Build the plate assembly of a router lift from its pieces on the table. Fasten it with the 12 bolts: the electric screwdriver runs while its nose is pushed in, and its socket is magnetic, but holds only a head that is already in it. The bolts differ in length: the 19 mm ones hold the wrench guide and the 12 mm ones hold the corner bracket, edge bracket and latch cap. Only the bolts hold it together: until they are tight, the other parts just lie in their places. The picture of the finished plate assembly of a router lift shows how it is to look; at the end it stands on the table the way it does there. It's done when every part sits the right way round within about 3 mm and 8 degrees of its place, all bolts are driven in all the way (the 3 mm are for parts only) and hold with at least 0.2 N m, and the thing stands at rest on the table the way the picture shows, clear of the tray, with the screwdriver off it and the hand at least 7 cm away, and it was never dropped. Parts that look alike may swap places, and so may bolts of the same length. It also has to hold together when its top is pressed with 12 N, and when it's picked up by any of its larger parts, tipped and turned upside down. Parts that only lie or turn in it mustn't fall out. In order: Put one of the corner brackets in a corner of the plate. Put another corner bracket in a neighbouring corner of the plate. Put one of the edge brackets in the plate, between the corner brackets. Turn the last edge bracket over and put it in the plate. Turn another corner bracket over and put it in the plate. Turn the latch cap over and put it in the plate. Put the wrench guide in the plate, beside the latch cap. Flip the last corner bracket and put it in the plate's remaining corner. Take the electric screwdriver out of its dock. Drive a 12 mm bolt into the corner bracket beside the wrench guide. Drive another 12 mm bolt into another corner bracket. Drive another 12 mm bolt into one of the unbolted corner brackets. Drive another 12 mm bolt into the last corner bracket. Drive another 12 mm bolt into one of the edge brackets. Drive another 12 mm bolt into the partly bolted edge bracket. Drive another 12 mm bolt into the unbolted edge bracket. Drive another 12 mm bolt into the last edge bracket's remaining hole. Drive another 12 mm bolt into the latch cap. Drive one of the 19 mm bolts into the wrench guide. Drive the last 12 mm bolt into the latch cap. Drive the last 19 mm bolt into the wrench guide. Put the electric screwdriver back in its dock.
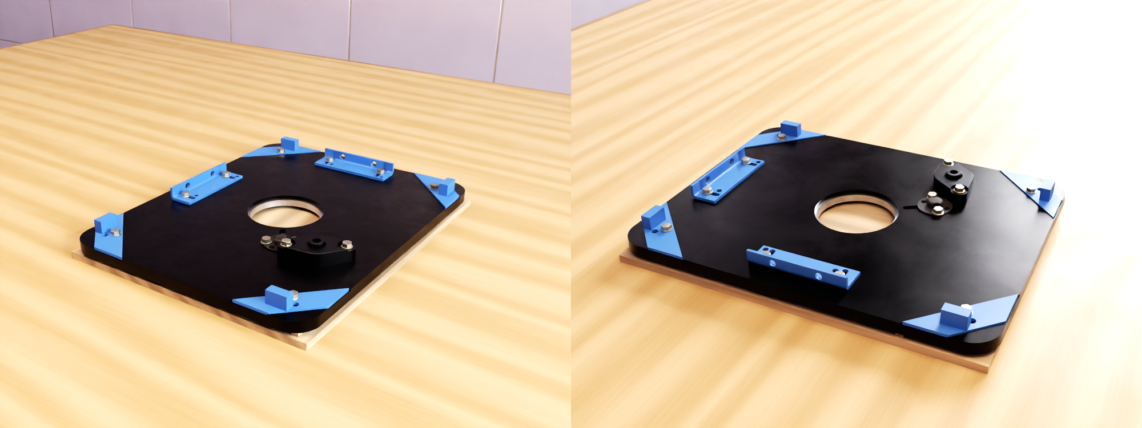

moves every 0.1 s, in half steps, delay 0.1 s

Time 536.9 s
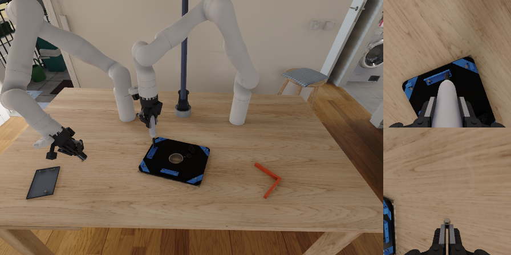C540 R391675405546589500411546506002e354547460 L460650437500600500560500580029e525539469

R539494510481470488500 L502512500
R539494510481470490500
R537494508479470490500 L502512500
R539498508479470490500
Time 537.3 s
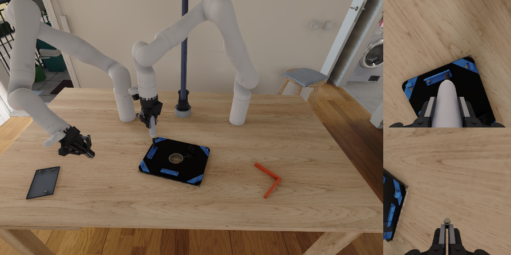C540 R399674407553585499417551479002e349549464 L460651437500600500561500580029e525539469

R539496508477472490500
R541494510477470490500 L502512502
R539496508477472490500
R539496508477472490500 L500512502
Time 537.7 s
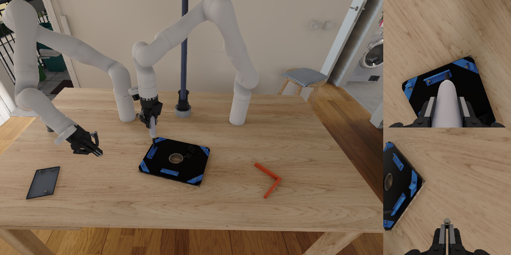C540 R408673409559581497428551453002e344553466 L460651437500600500560500580029e525539469

R537494508475472492500
R537494510475472490500
R537496508475474490500
R537498508475474490500 L500512500
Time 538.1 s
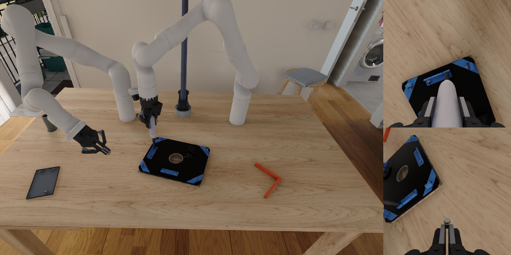C540 R416672411565576496443545431002e338558468 L460651437500600500560500580029e525539469

R537496506475474492500 L500514500
R539496510473474493500
R539496510473474491500
R539496512473474491500
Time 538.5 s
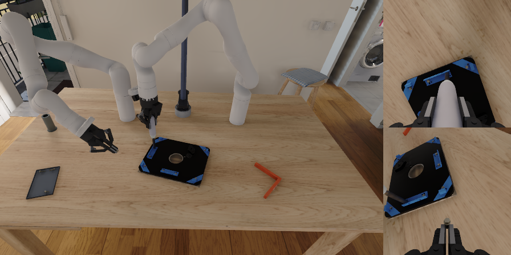C540 R424671413570572495460533414002e332564468 L460651437500600500560500580029e525540469

R537494510471476493500
R539494510471476493500
R537496506471478493500
R535498507475478492500 L502508500
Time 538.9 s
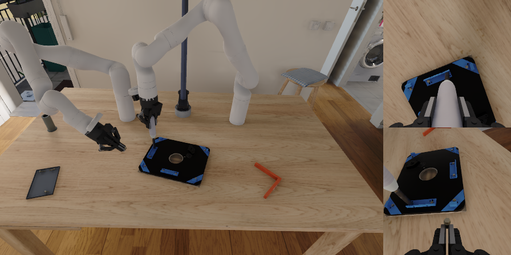C540 R432670415574566494478515404002e327572468 L460651437500600500560500580029e525540468

R527496507479482494500 L502500500
R519496506483486496500 L502488500
R512496503490492497500 L502476500
R508498501494496499500 L502462500
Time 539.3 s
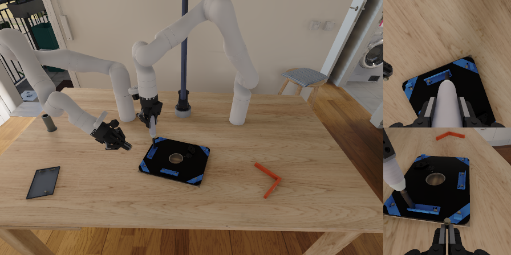C540 R437669416578563493490502400002e324579467 L460650437500600500561500580029e525539469

R504498502 L500448498
L500452500
L500464500
L500476500
